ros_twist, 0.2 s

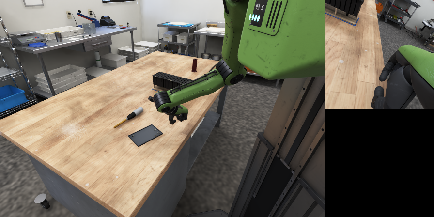R 155 -417 63, -2 -16 -99, -86 -51 10, 4, tips 17 33 107, 18 61 107, 6 43 74, -10 40 66. Base. Camera 340 289 606, -13 -83 -54, -99 16 0

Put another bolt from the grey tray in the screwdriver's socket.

twist: {linear: {x: 0.064, y: 0.013, z: 0.012}, angular: {x: 0.13, y: -0.02, z: 0.11}}
gripper: {position: 0.004}
thumb: {thumb_x: 0.000, thumb_y: 0.000, thumb_z: 0.000}
index: {index_x: 0.000, index_y: 0.000, index_z: 0.000}
middle: {middle_x: 0.000, middle_y: 0.000, middle_z: 0.000}
ring: {ring_x: 0.000, ring_y: 0.000, ring_z: 0.000}
cmd_vel: {linear: {x: 0.000, y: 0.000}, angular: {z: -0.03}}
